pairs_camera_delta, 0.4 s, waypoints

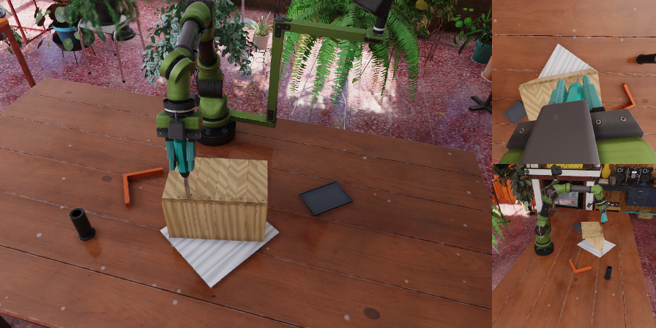R -149 0 826, -3 91 41, -100 -5 3, 32. Camera 887, 2 -72 -70

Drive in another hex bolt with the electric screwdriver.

position x=+0 y=+6 z=+6 rotation rx=+0.2 ry=-0.1 rz=+0.0 grip=-32
